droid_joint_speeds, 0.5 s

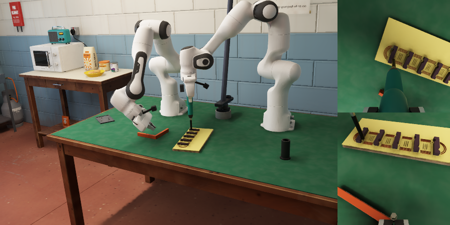R joints 18 27 -10 128 57 62 28, 502 -191 72, -33 65 -69, 90 44 -2, 2. L joints 23 1 33 138 0 41 0, 333 -45 208, 0 0 -100, 83 56 0, 34. Camera 1935 900 729, -79 -54 -30, -54 84 -7

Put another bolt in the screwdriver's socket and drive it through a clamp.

[0.13, 0.04, 0.27, 0.00, 0.35, -0.07, -0.01, 1.00, 0.00, 0.01, 0.00, 0.00, -0.01, -0.01, 0.00, 0.99]
